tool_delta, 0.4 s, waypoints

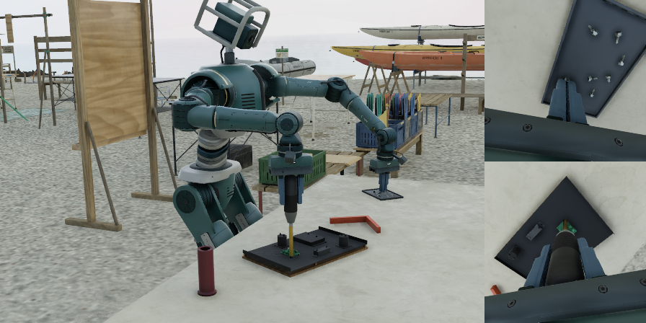R 118 438 1599, 0 100 -1, -99 0 -15, 36. L 534 603 2328, -3 100 6, -91 0 -41, 2. Base. Camera 1379, -1 20 98, 100 3 0

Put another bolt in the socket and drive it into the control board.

R500500504500500500464 L500500500500500500498 B500500500
